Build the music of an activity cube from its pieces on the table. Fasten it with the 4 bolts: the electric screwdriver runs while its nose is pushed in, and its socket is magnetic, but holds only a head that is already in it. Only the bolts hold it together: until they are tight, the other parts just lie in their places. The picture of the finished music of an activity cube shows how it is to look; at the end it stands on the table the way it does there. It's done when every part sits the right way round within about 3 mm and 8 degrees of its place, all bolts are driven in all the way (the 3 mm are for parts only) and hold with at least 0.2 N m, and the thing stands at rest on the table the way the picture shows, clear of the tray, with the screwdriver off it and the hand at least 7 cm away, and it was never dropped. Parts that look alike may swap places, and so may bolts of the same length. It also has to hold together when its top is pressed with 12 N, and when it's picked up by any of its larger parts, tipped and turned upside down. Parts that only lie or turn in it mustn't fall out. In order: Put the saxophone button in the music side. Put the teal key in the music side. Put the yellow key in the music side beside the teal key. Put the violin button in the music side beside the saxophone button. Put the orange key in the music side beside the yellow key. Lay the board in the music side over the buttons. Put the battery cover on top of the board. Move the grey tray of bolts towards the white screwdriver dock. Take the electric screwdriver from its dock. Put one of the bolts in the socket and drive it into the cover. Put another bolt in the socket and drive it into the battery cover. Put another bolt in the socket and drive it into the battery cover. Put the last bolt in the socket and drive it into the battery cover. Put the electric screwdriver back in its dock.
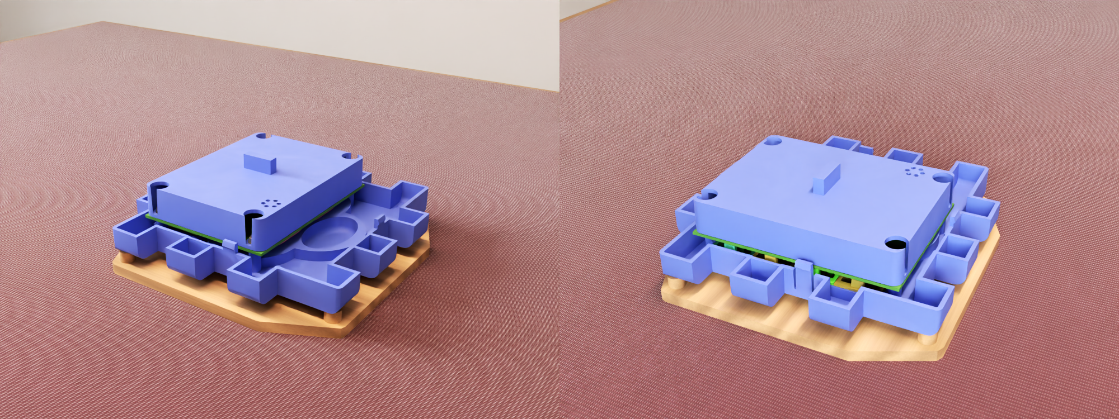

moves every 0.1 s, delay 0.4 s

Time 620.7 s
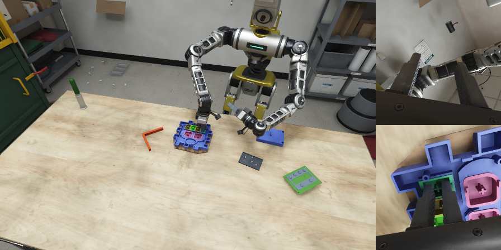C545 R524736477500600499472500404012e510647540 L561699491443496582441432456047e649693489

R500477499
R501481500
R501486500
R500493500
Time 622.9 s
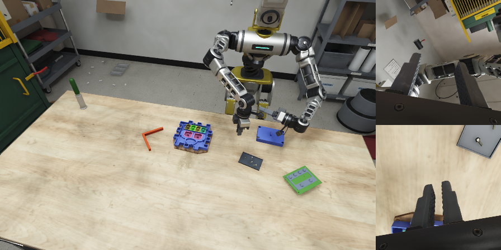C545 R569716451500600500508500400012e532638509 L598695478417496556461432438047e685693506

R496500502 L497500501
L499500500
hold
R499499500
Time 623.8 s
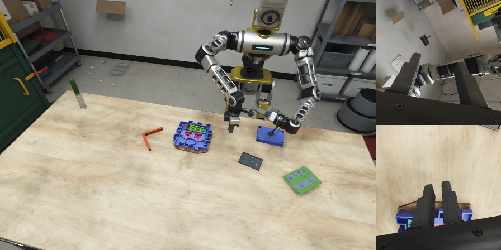C545 R558716455501600500501500400012e523636513 L590695479422496562456432441047e676692503

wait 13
L501500499500499500522
L505501496499497500500
L511503490497494499500
L519507482494488498500
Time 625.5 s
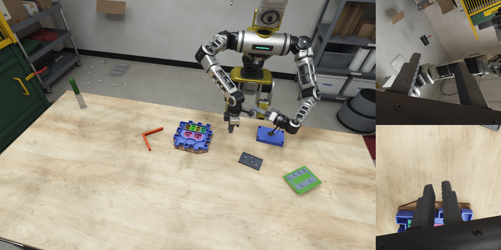C545 R558716455501600500501500400012e523636513 L590695479422496562456432441047e676692503

L526510476491483497500
L533512472489480496500
L536512469489480495500
L537511468489481495500
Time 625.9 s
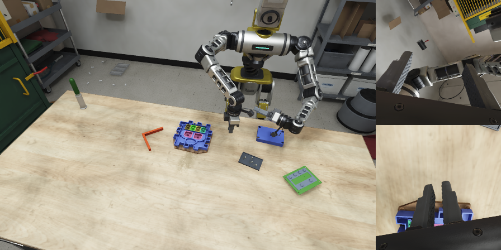C545 R558716455501600500501500400012e523636513 L595697475416500554461430440069e682692504

L537511469489482496500
L538512469490483495500
L538513469491483495500
L538513468491483495500
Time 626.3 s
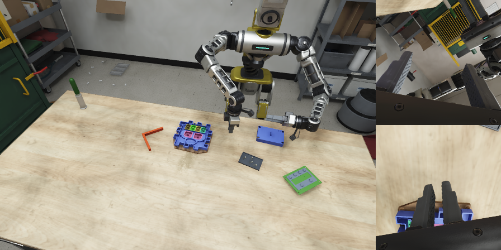C545 R558716455501600500501500400012e523636513 L608701463405512529473423442069e694692509

L538514467491484494500
L537515465490484493500
L537515464490484493500
L538515464490483492500
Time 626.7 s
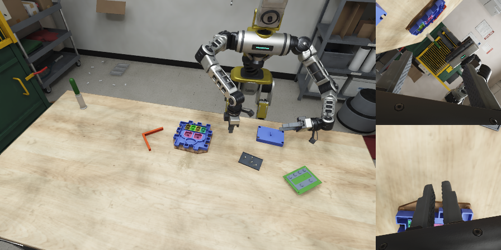C545 R558716455501600500501500400012e523636513 L625707450402521501481416448069e705690515

L538515464490481491500
L536515465489480490500
L532516467489480489500
L527518470489480488500
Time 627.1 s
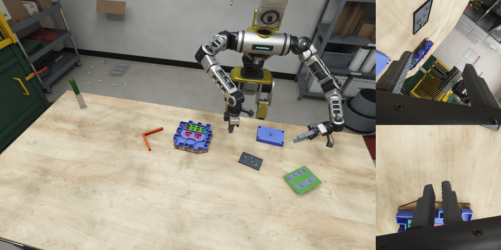C545 R558716455501600500501500400012e523636513 L641713434408529474484411457069e710689518

L521517476491482489500
L512512483493486492500
L505507490496491495500
hold
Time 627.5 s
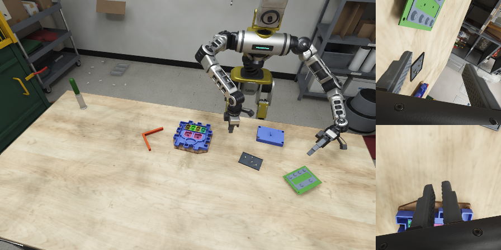C545 R558716455501600500501500400012e523636513 L658721418428536441480407468069e712689520

L500501499
hold
hold
hold
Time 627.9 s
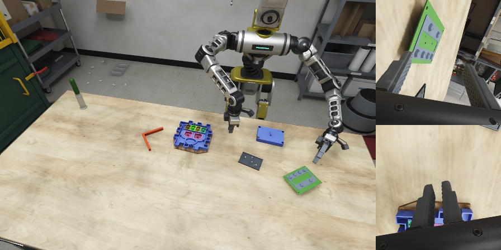C545 R558716455501600500501500400012e523636513 L661725413441537429476407471069e712689521

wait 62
L500501499498500500500
L499505496496500503500
L498510492493500506500
L496515488490500508500
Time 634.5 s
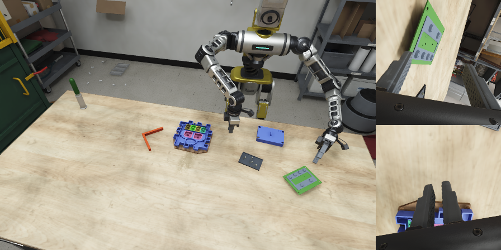C545 R558716455501600500501500400012e523636513 L661725413441537429476407471069e712689520

L493517487489499508500
L489513486493499506500
L488506486496500503500
L490502487
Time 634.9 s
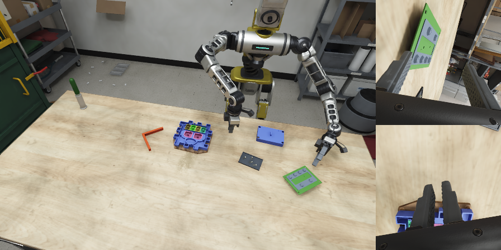C545 R558716455501600500501500400012e523636513 L660728409438525426484403481069e701698520

L492502490
L495501493
L497501496
L499500498
